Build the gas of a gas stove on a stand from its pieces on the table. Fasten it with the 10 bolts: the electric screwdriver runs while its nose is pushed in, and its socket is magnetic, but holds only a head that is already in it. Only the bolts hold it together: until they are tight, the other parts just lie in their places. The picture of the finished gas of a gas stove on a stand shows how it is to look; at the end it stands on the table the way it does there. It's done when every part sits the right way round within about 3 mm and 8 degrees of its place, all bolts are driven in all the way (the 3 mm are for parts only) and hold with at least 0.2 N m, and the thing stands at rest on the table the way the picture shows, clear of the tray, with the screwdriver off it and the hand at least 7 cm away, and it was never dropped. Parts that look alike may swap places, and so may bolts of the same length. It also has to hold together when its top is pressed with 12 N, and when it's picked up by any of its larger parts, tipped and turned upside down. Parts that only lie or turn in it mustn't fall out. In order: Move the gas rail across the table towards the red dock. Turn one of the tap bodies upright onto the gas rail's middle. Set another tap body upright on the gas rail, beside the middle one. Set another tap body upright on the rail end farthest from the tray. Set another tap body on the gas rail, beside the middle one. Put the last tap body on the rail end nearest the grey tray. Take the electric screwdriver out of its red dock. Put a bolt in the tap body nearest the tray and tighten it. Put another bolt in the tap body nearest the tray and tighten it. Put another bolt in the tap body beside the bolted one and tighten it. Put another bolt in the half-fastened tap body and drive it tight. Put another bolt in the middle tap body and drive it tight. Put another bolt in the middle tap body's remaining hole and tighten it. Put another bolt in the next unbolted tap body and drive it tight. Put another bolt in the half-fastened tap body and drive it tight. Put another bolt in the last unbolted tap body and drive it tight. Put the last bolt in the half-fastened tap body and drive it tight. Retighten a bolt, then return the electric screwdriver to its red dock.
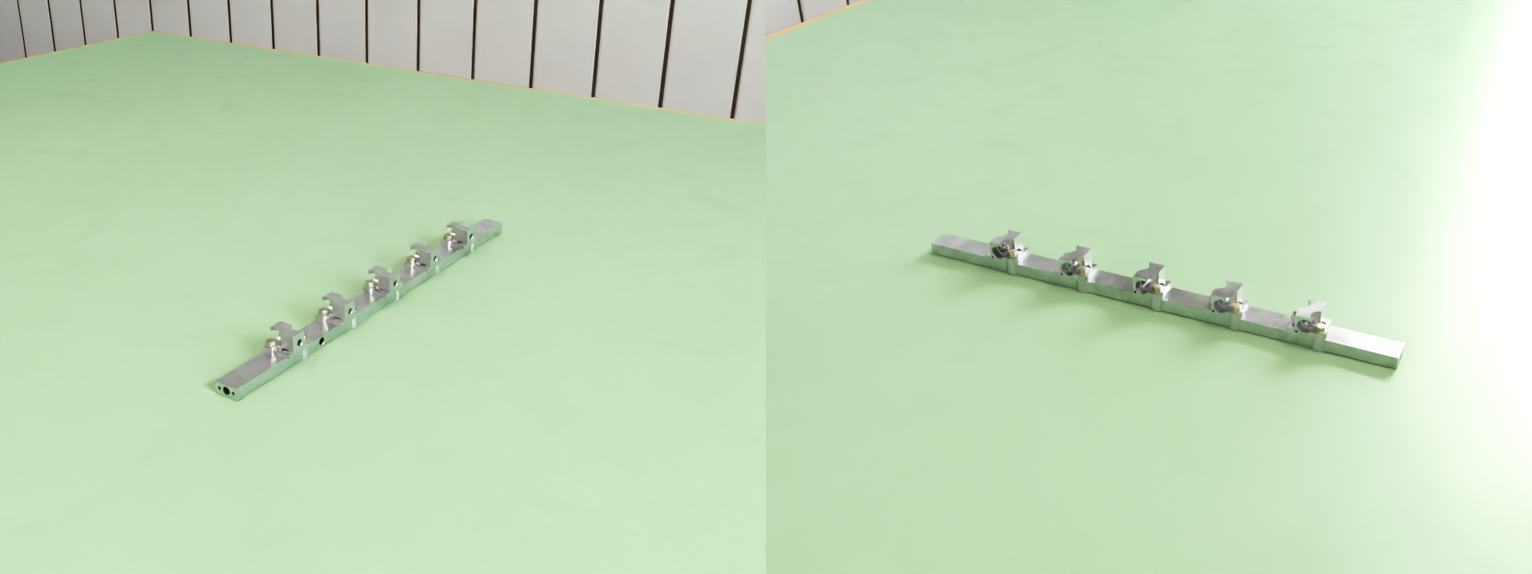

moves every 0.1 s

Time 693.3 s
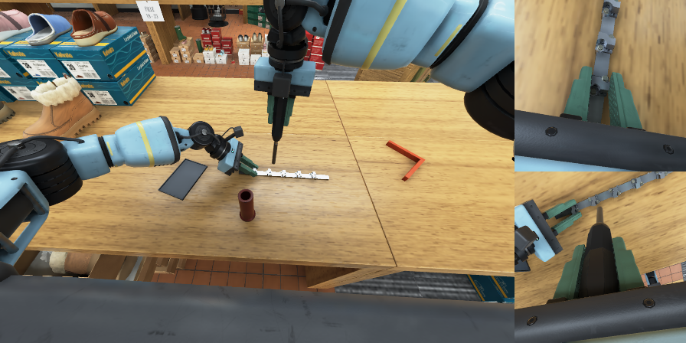C553 R514569338499600498598500478028e576521294 L500620341574567493491500400019e406559295

R500528500
R500519500
R500511501
R500504500
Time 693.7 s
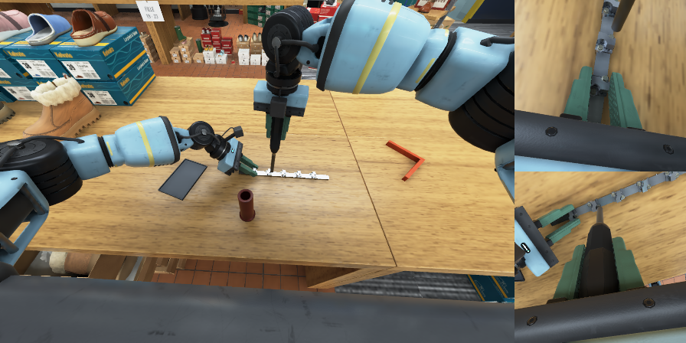C553 R513578338499600498598501478028e577526294 L500620341574567493491500400019e406559295

hold
hold
hold
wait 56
R499499501
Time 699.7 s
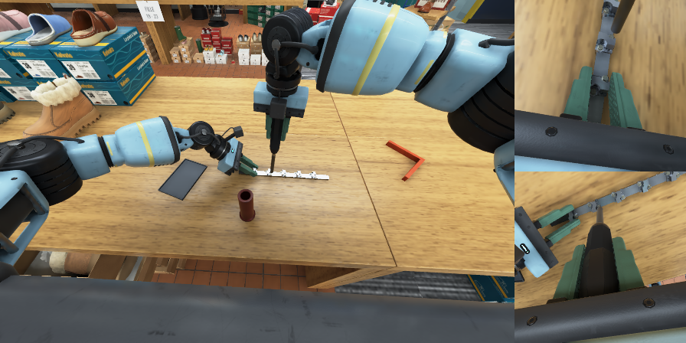C553 R513579338499600498598501478028e577526294 L500620341574567493491500400019e406559295

R498500502
hold
R499501500
R500502500
